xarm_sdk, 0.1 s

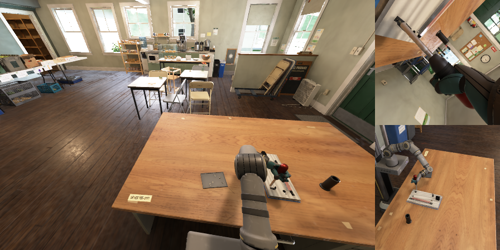R 398 -260 169, -94 -35 -5, 35 -93 -7, 0, tips 30 55 85, 16 30 60, 5 29 59. Base. Camera 27 170 733, 80 11 -59, 13 -99 0
arm.set_servo_cartesian([397.9, -260.5, 169.5, -128.8, 85.0, 71.8])
arm.set_gripper_position(0)
arm.move_thumb(30.3, 55.2, 84.9)
arm.move_index(16.5, 29.7, 59.8)
arm.move_middle(4.6, 28.6, 59.4)
base.move(0.0, 0.0, 0.0)

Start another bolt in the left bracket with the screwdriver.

arm.set_servo_cartesian([396.4, -262.4, 168.1, -131.2, 84.8, 69.4])
arm.move_thumb(28.0, 63.1, 80.2)
arm.move_index(18.2, 36.7, 42.9)
arm.move_middle(4.3, 38.6, 46.5)
base.move(0.0, 0.2, 0.0)
